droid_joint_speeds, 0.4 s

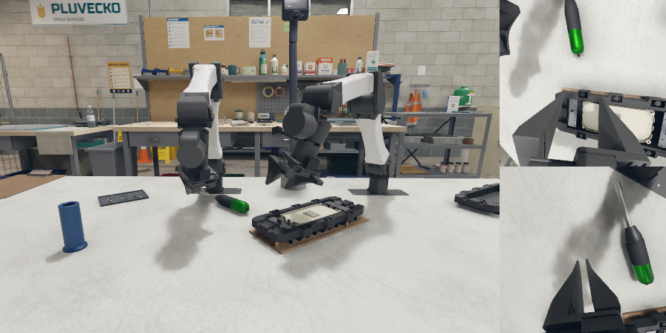R joints 2 13 105 77 96 -34, 288 -334 76, -25 -11 -96, -59 80 6, 12. L joints 43 37 64 67 70 69, 328 -87 111, -9 -39 -92, -41 85 -32, 60. Camera 1019 -143 312, -97 -3 -22, -3 100 0

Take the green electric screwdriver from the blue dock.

[-0.85, -0.01, -0.02, -0.20, -0.08, -0.59, 0.84, 0.33, 0.43, -0.50, 0.07, -0.28, 0.94, 0.20]
